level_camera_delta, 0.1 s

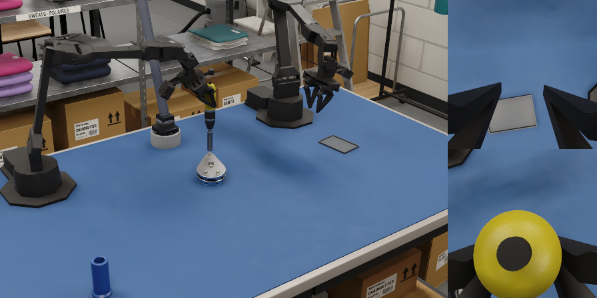R -32 807 1909, 48 86 16, 33 0 -95, 34. L 303 868 2027, -15 98 -10, -48 2 88, 40. Camera 1016, 0 45 89, 100 -1 0

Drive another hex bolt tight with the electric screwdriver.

R504492478500505499495 L500500500500500500499
